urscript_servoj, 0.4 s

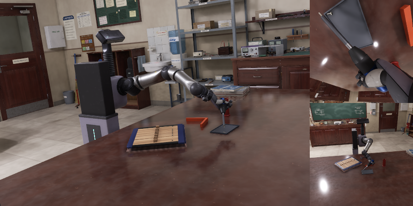R joints -37 115 76 58 -67 64 -63, 90 -836 122, 36 -93 -1, 42 18 -89, 0, tips 12 50 97, 17 40 99, 4 30 99, -9 39 95. Torso joints 603. Base. Camera -1496 -1586 526, 76 61 -20, 60 -79 -11
servoj([-0.6418, 2.0005, 1.3339, 1.0165, -1.1620, 1.1156, -1.0913])
rq_move(255)
set_thumb([0.012, 0.050, 0.097])
set_index([0.017, 0.040, 0.099])
set_middle([0.004, 0.030, 0.099])
set_ring([-0.009, 0.039, 0.095])
set_torso([0.603])
set_base([0.000, 0.000, 0.0000])

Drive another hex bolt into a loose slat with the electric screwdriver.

servoj([-0.4216, 1.9460, 0.9569, 0.9568, -0.9633, 1.2855, -0.7874])
set_thumb([0.021, 0.061, 0.092])
set_index([0.017, 0.037, 0.099])
set_middle([0.004, 0.028, 0.098])
set_ring([-0.009, 0.038, 0.095])
set_torso([0.604])
set_base([0.000, 0.000, -0.0002])
